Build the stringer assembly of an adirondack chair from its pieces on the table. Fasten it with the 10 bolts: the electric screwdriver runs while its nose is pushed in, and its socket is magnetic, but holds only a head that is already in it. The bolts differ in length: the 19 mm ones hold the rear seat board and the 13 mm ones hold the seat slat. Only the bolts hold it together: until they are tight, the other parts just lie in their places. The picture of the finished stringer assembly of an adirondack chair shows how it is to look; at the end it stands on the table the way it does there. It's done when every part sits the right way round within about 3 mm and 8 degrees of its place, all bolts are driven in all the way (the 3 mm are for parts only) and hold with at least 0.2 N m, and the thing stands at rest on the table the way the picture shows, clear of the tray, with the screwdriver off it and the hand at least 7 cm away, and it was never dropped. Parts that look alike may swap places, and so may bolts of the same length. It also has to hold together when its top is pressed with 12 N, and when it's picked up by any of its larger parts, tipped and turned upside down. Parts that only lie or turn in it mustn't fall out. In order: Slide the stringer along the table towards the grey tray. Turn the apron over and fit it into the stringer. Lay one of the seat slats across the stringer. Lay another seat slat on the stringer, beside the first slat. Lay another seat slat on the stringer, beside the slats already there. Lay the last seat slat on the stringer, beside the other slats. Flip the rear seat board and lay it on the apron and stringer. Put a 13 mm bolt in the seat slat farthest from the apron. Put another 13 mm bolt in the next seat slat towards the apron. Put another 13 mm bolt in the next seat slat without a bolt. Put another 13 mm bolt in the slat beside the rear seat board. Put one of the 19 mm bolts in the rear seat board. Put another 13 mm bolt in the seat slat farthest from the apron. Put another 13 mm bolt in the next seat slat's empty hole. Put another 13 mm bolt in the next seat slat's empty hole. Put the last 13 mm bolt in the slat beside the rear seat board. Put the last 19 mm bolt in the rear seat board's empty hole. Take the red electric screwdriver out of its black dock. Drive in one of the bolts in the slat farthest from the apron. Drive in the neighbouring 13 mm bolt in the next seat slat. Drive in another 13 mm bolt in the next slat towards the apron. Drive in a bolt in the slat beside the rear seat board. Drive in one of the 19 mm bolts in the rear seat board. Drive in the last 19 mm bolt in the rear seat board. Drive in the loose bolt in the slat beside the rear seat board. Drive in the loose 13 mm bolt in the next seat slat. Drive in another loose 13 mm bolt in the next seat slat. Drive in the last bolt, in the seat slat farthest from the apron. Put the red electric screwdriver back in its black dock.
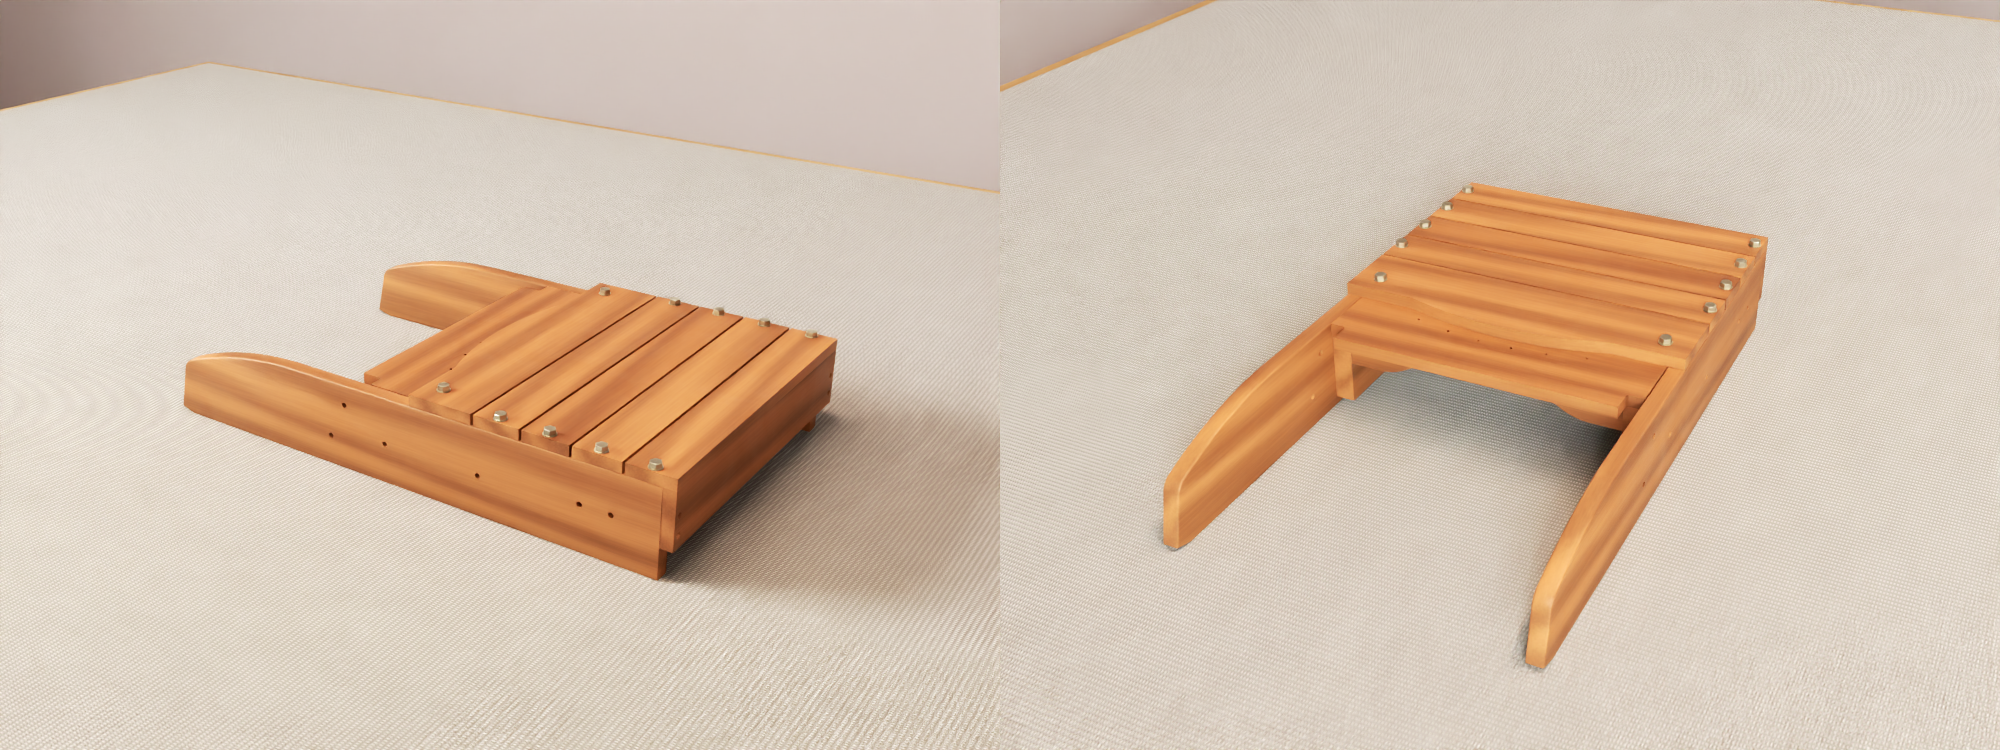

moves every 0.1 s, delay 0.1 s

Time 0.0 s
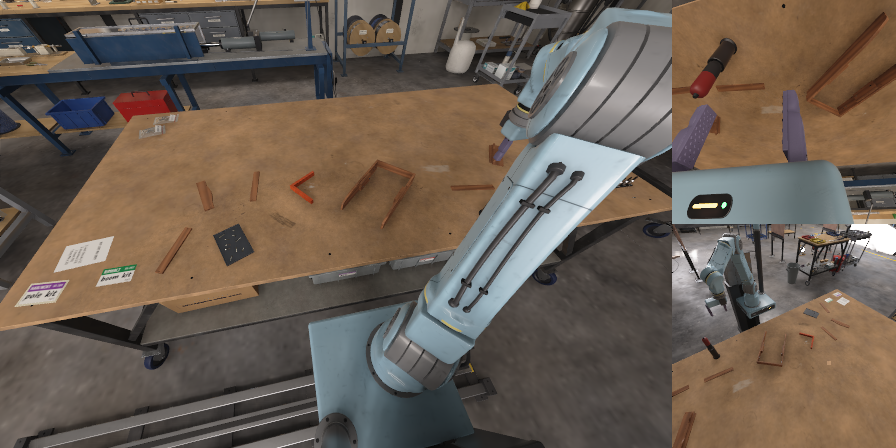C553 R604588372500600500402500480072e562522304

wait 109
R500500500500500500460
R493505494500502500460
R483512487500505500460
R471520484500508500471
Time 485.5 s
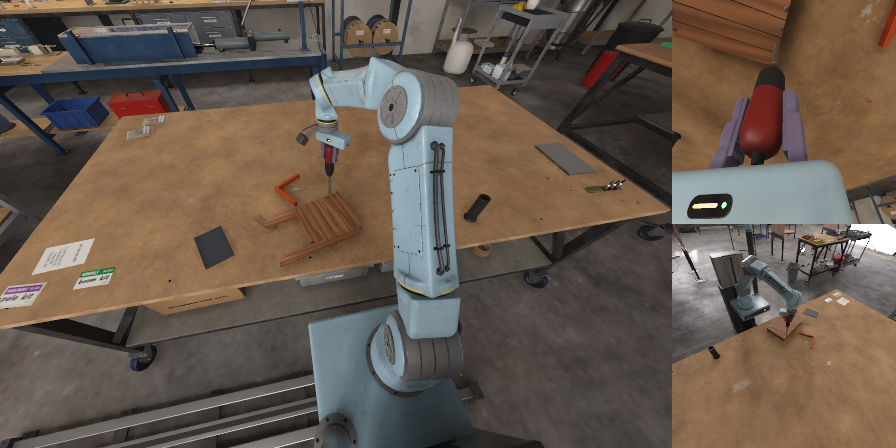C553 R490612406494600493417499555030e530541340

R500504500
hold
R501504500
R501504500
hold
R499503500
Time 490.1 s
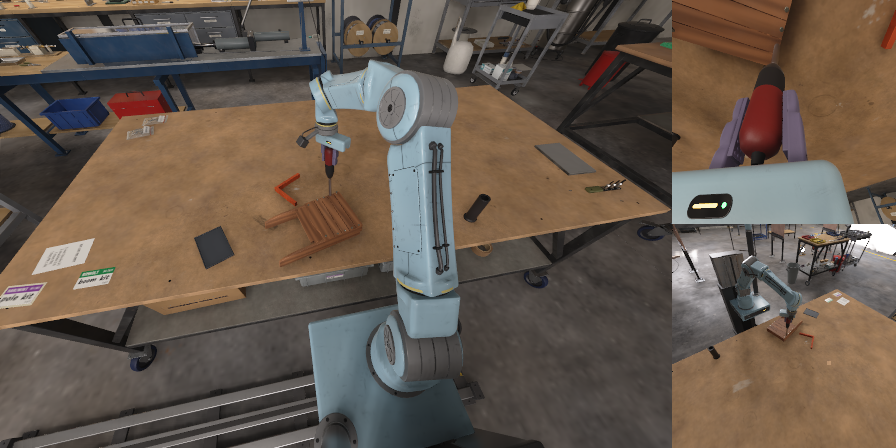C552 R490614406495600493416500555030e530542341

R500504500
hold
R500504500
hold
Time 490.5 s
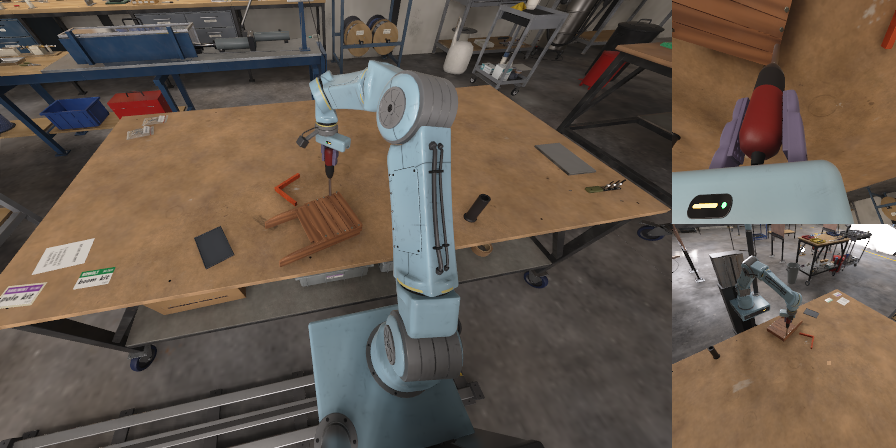C552 R490615406495600493417500555030e530542341

hold
hold
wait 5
R500502500
R500499501
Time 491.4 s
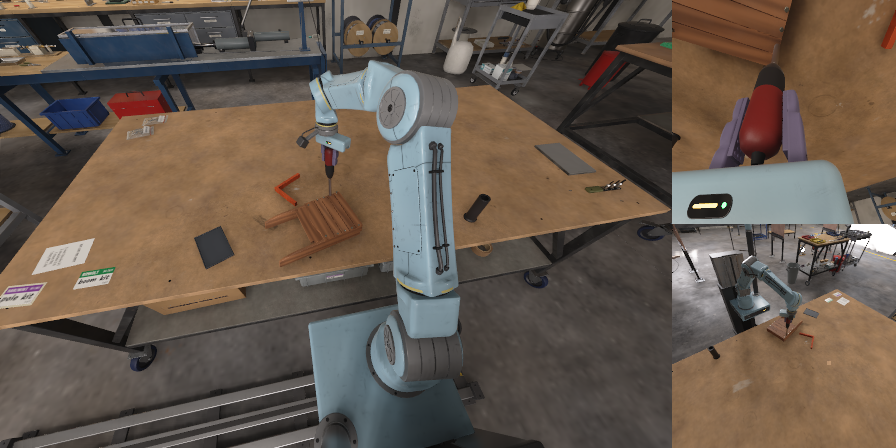C552 R490615406495600493417500555030e530542341

R502498499501500502500
R506499496503500505500
R511498492506500508500
R515499490507500510500
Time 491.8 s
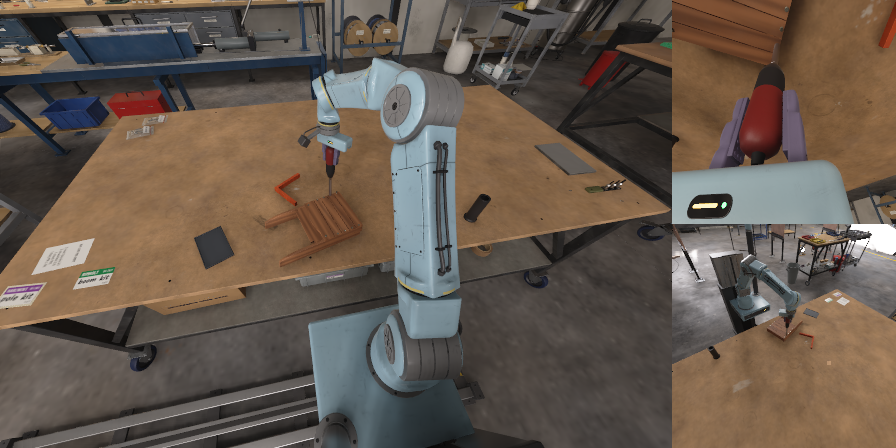C553 R491614405491599495417496555030e533540339

R517500489508500511500
R517501489507500511500
R517502490507500510500
R516502490507500509500
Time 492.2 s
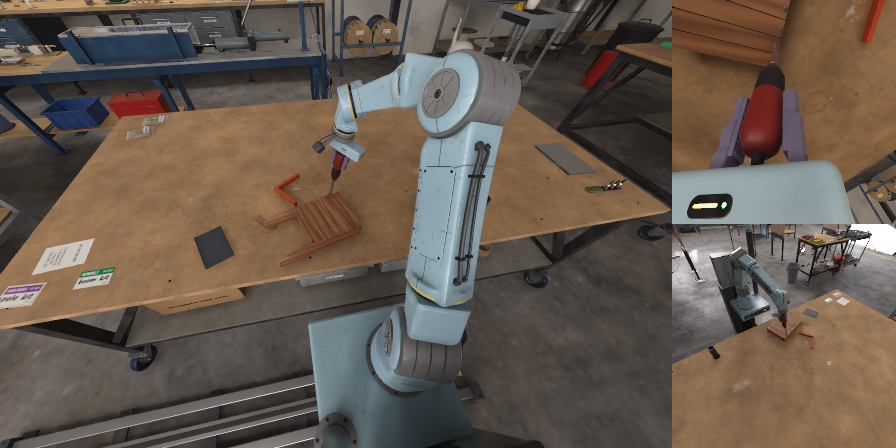C553 R498614401474596506420474554030e544533330

R512500492505500506500
R507499495503500504500
R504493498
R502484500
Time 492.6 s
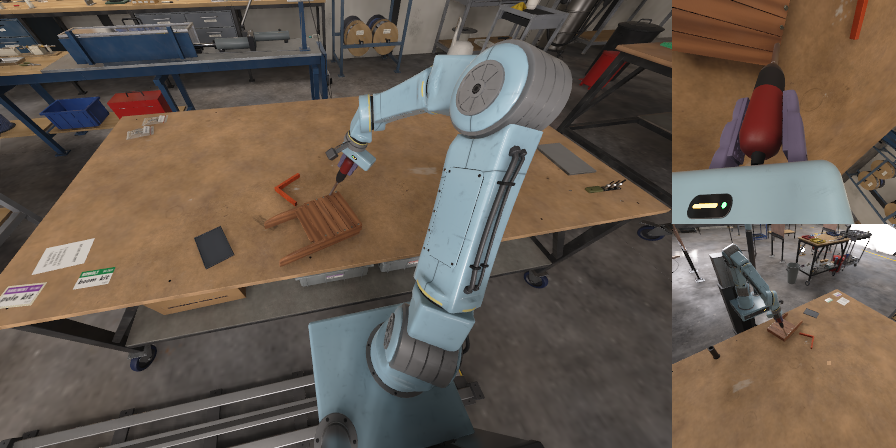C553 R503615398463592514423461551030e552530325

R498478508496499495500
R493477518491499487500
R490483525488500482500
R490490526488501481500
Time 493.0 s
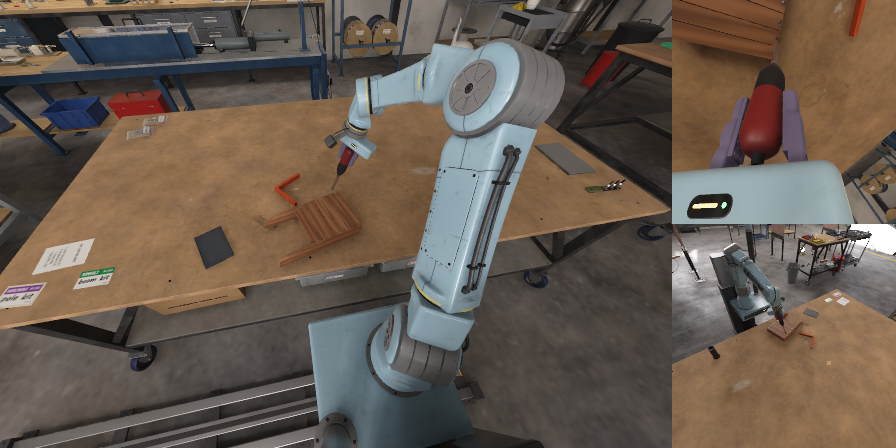C553 R502606401471595508420471553030e547530326

R492498524488501482500e461529536
R494507515493500489500
R496513505498500496500
R501509500
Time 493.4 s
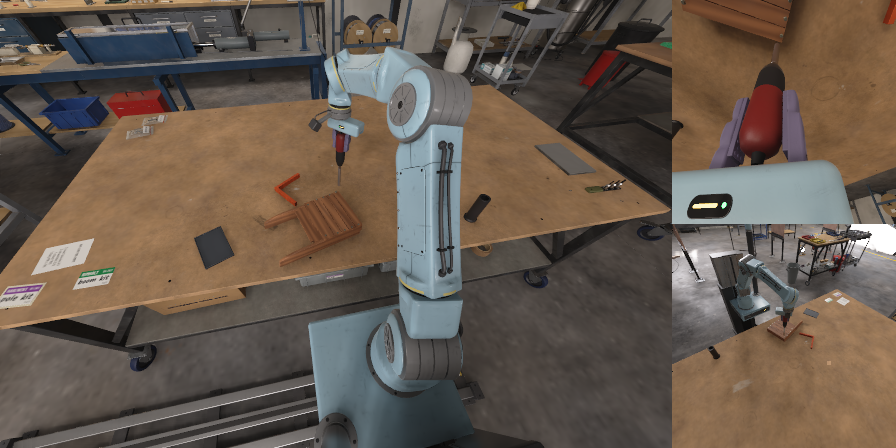C553 R499605410494600493417499555030e534540339

R500504500
R500500500
hold
hold
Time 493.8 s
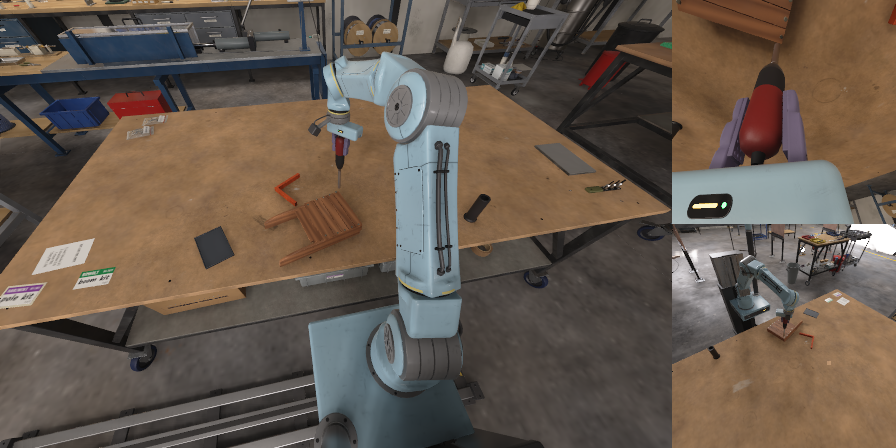C553 R499608410494600493417499556030e533541340

hold
R498501500
R493505499
R490508498
R493507498
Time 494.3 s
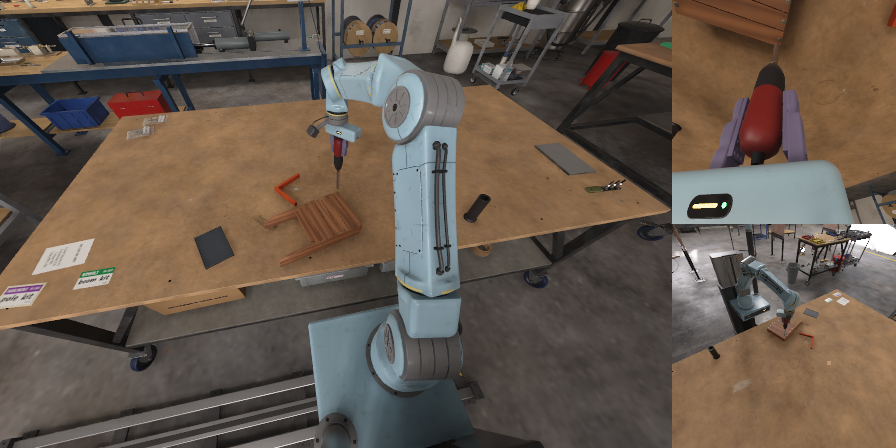C553 R497609410494600493417499556030e532542341

R498505499
R500504500
R500503500
hold
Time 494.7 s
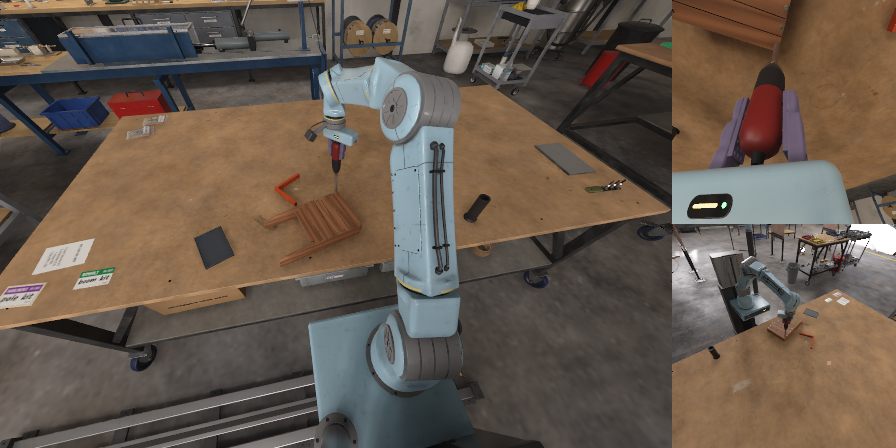C553 R496612410494600493417499556030e532542341

R500501499
hold
R500500500
R500501500
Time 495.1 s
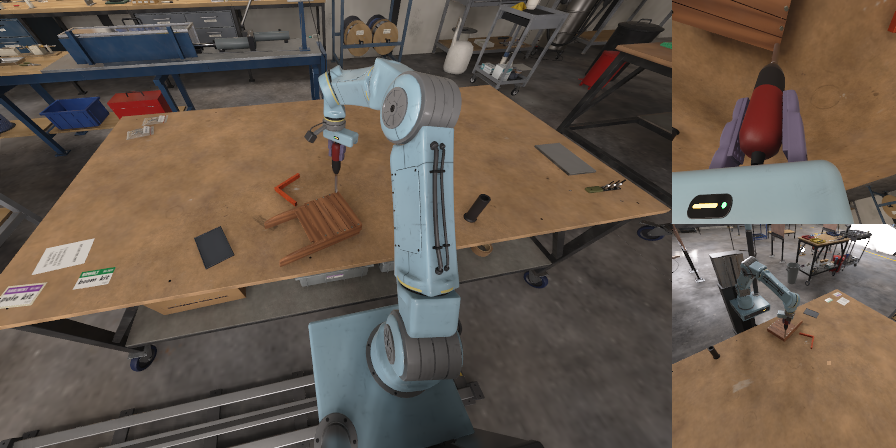C553 R496613410495600493417499556030e532542341

R500502500
hold
hold
R499503500
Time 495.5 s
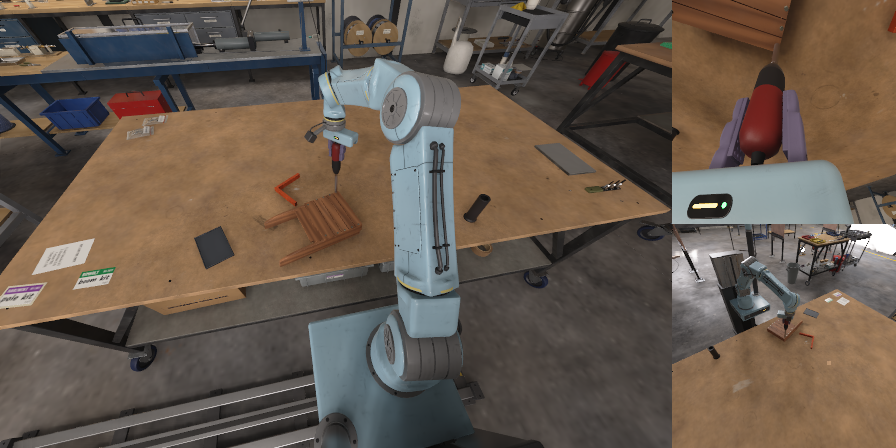C553 R496613410495600493417499556030e532542341

hold
hold
hold
R500503501
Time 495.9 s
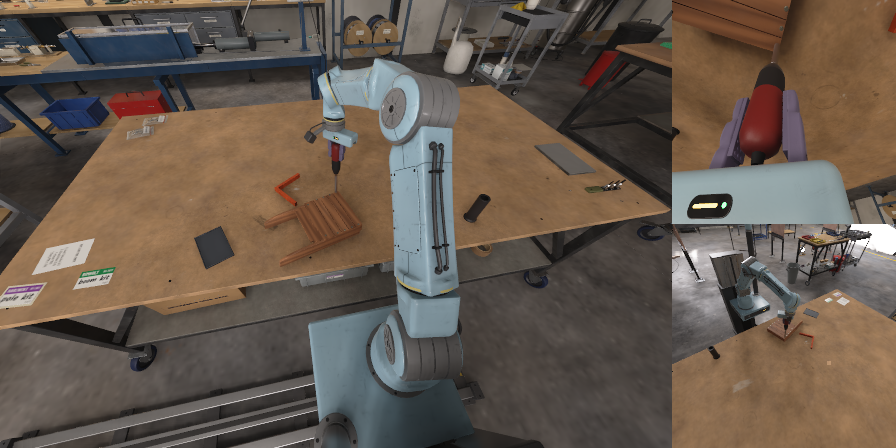C553 R495613410495600493417500556030e531543342

hold
R500503500
hold
R500503500
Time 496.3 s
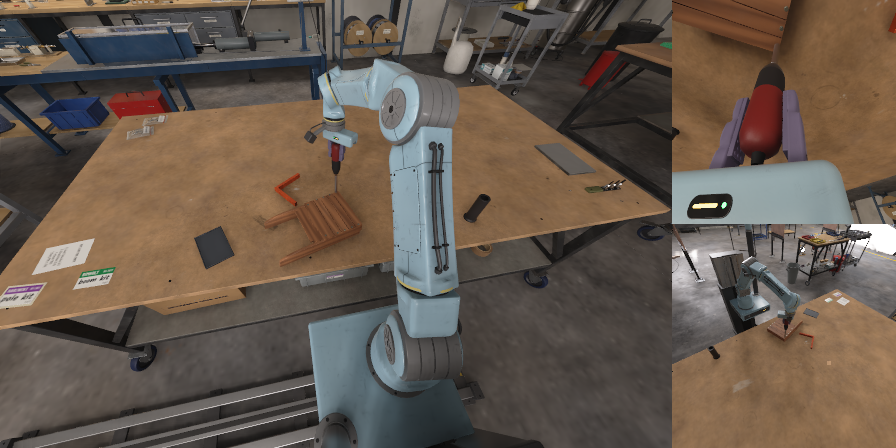C553 R495613410495600493417500556030e531543342

hold
hold
hold
hold
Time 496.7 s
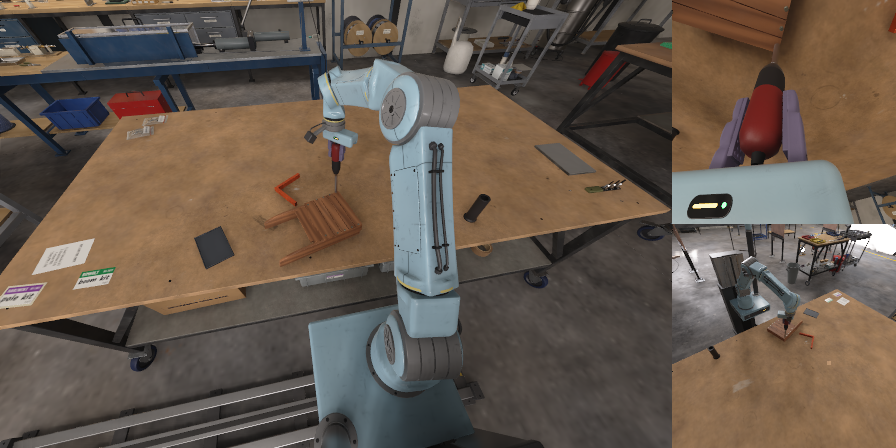C553 R495613410495600493417500556030e531543342

hold
hold
hold
hold
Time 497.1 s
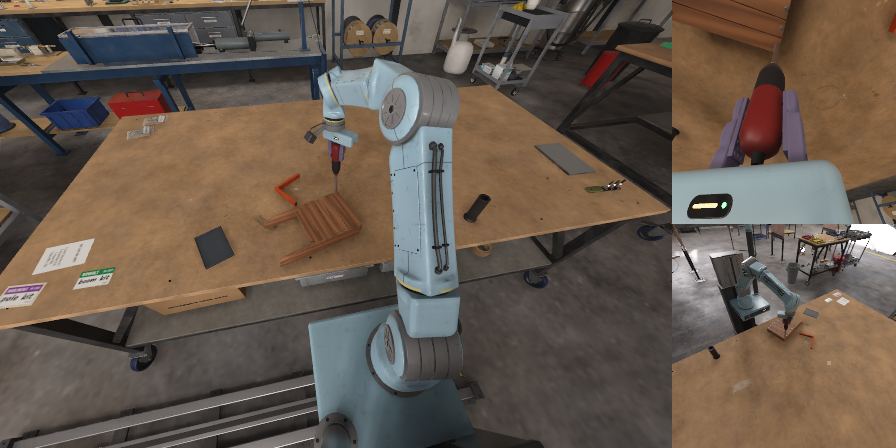C553 R495613410495600493417500556030e531543342

hold
hold
R500504500
hold
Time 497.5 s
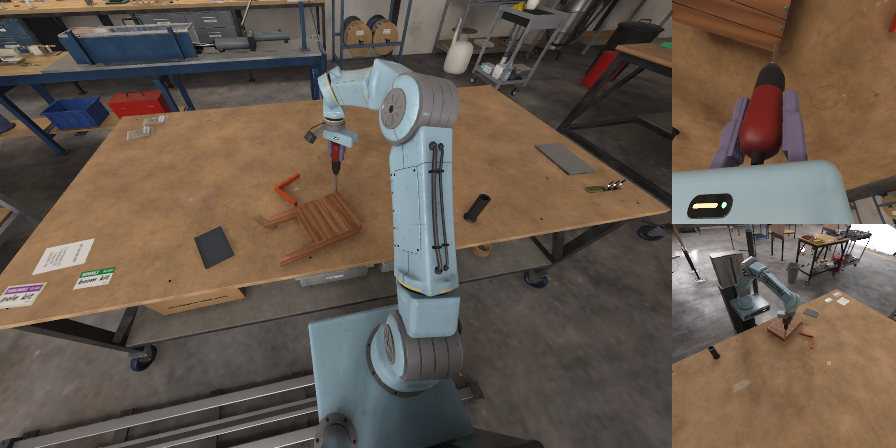C553 R495613410495600493417500556030e531543342

hold
R500504501
hold
hold
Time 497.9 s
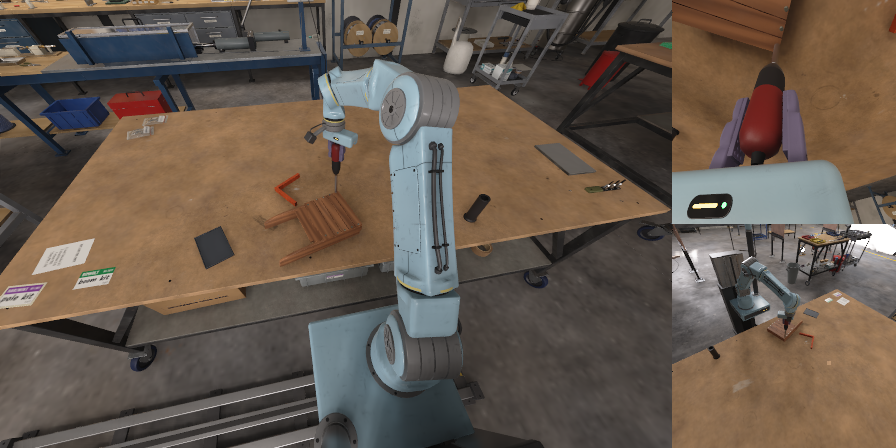C552 R495613410495600493417500556030e531543342

R500504500
hold
R500504500
hold
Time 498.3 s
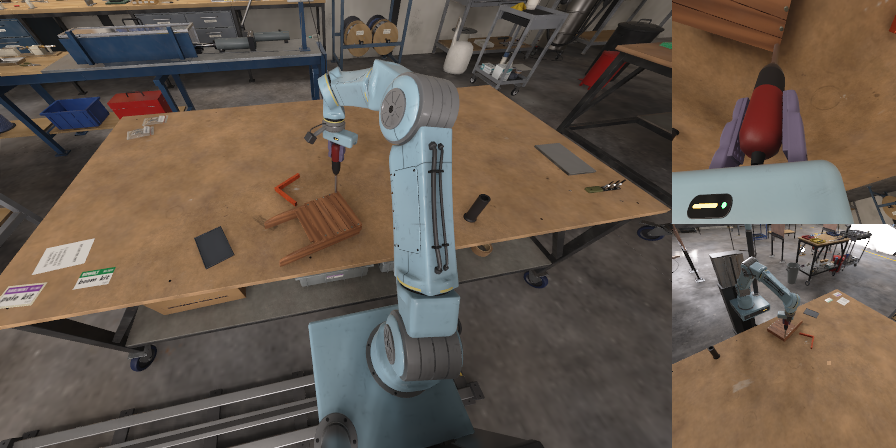C552 R495614410495600493417500556030e531543342

R500505500
hold
hold
hold
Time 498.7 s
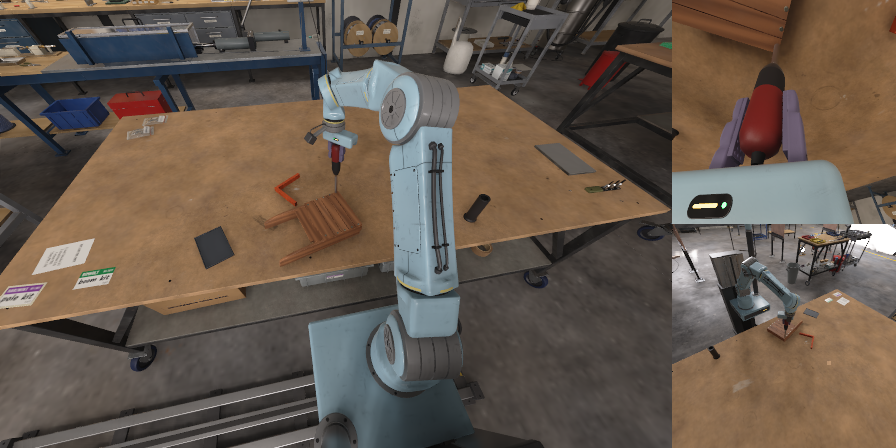C552 R495614410495600493417500556030e531543342

hold
R500505500
hold
hold
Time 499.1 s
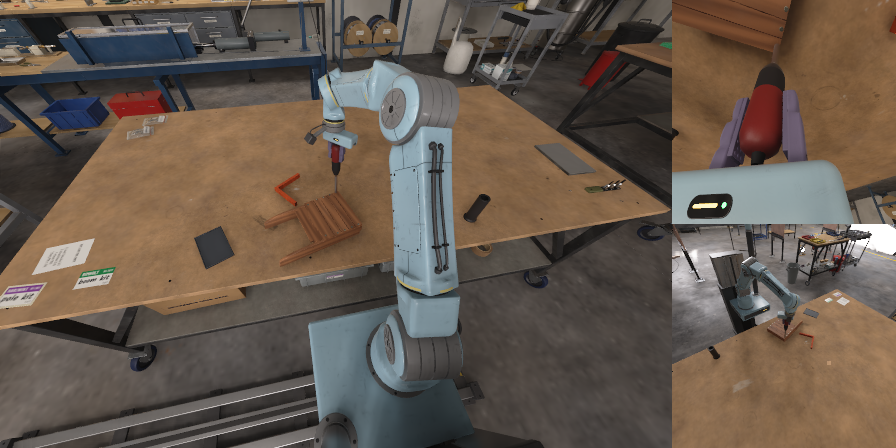C552 R495614410495600493417500556030e531543342

R500505500
hold
hold
hold
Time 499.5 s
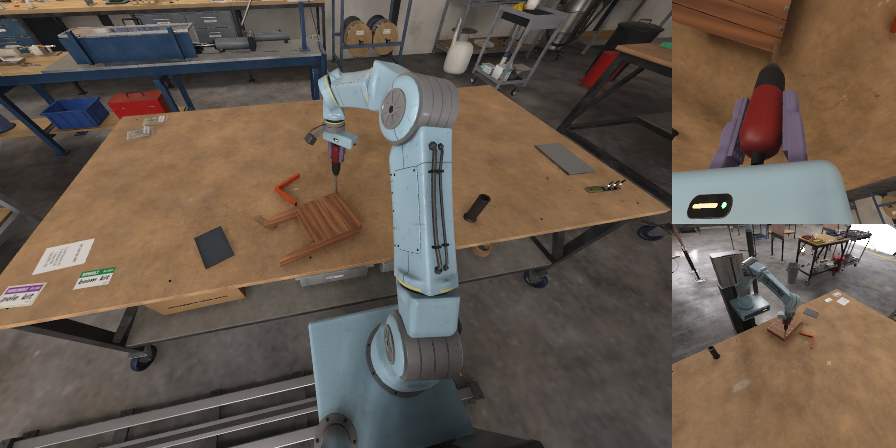C552 R495614410495600493417500556030e531543342

hold
hold
hold
hold
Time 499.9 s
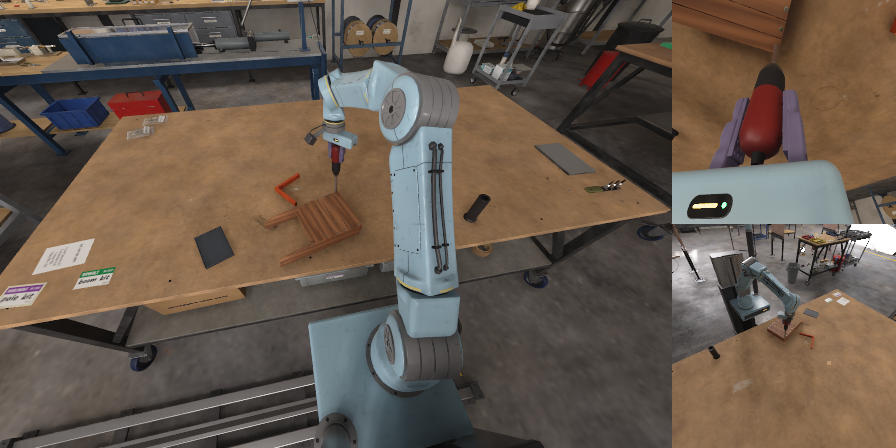C552 R495614410495600493417500556030e531543342

hold
R500505500
hold
R500504501
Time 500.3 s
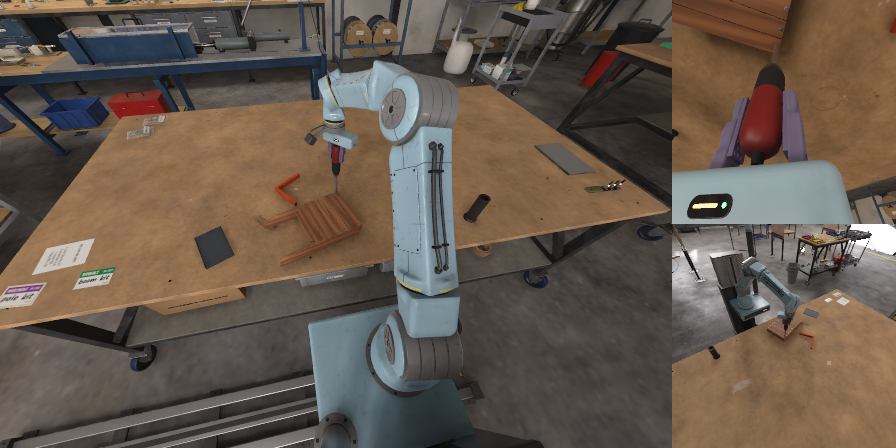C552 R495615410495600493417500556030e531543342

hold
hold
hold
hold
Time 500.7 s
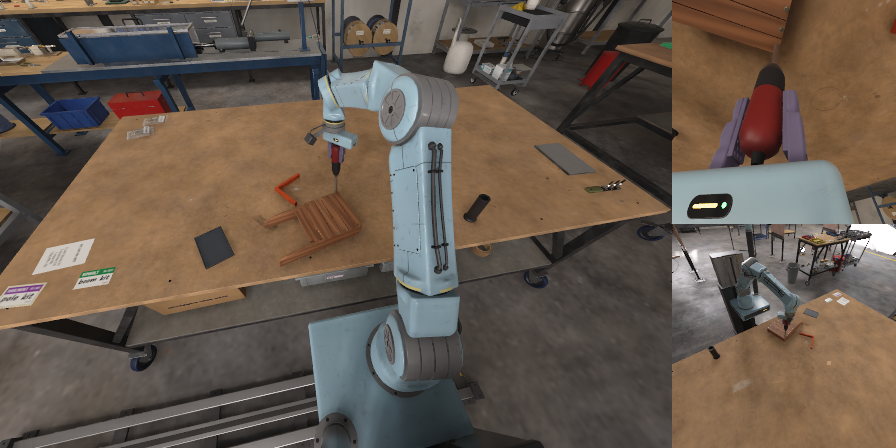C552 R495615410495600493417500555030e531543342

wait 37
R500502500
R500500500
R503499498501500502500
R507499495503500505500
R512499492505500508500
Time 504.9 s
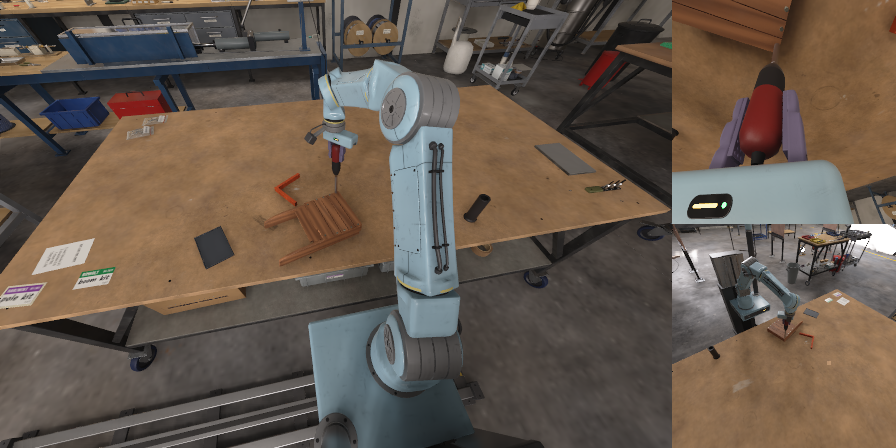C553 R496614409494600493417499555030e532542341

R515500491506500510500
R516501490507500511500
R517503489507500511500
R516504489507500510500
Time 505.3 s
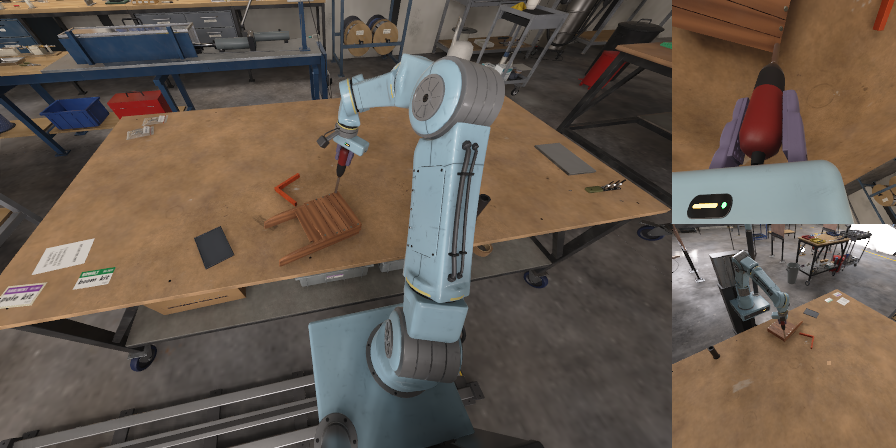C553 R502614406478598503419480554030e543535334

R515504489507500509500
R512503492505500506500
R508500495502500503500
R505492498
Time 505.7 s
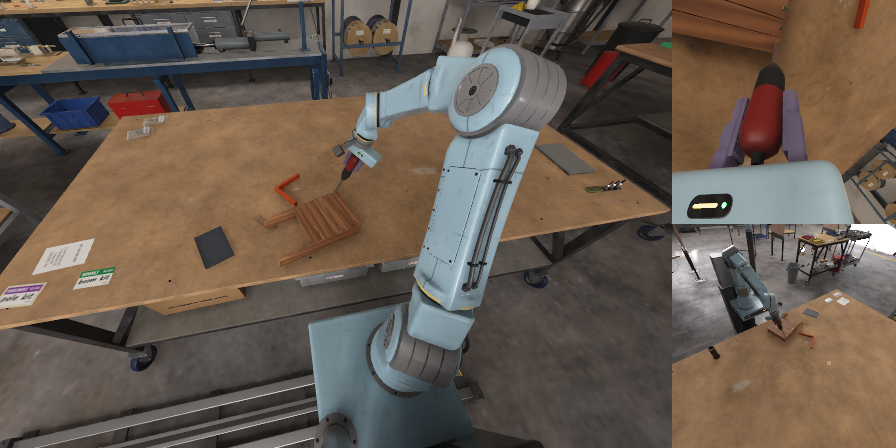C553 R508615402463592514423461551030e553531327

R503484499
R515481497500500499500
R533484495499500498500
R546487495498500497500
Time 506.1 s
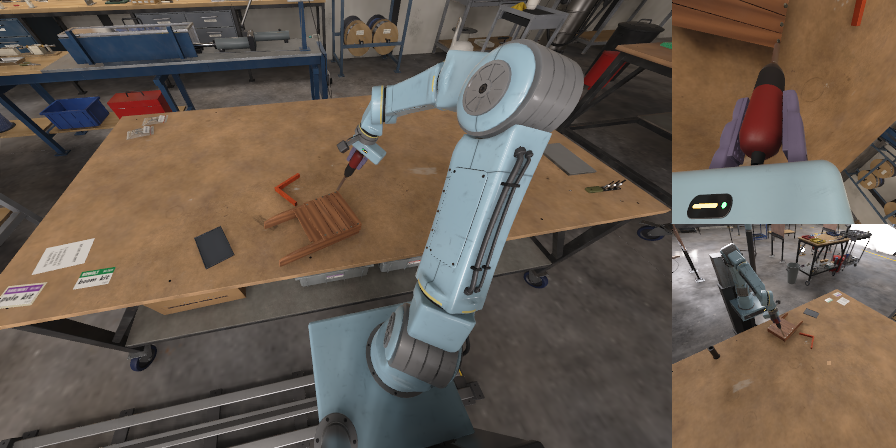C553 R511610400463592514423462551030e554529323

R549490495497500496500
R550491494497500496500
R551491494497500496500
R551492494497500496500e516501492
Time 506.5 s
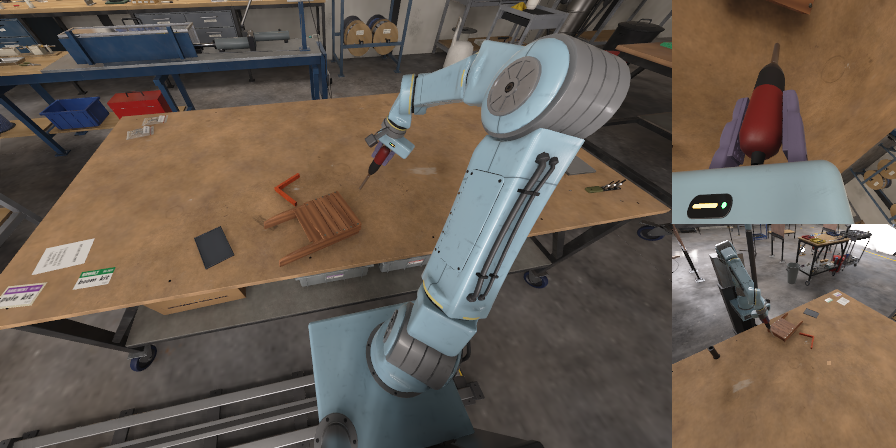C553 R532605398468594511421468552030e559527317

R550492494497500495500
R550492493497500495500
R549492494497500496500
R550493494497500496500
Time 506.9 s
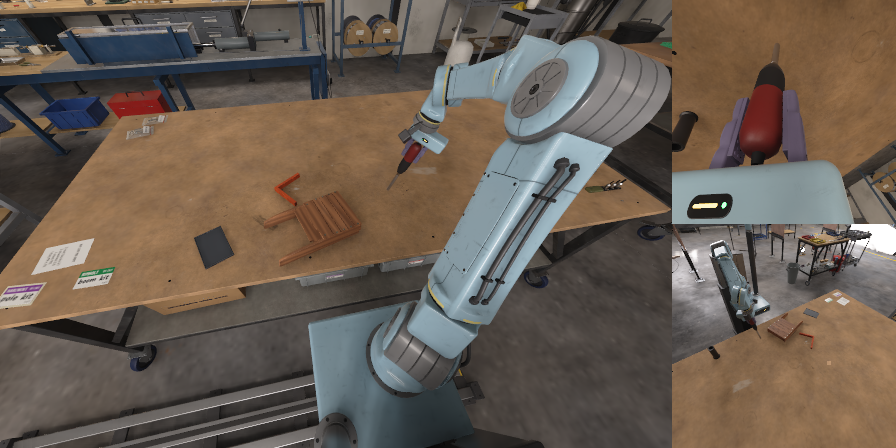C553 R553601395475597506419475554030e565527314

R549494494497500496500
R549493494497500496500
R550492493498500496500
R551491493498500496500
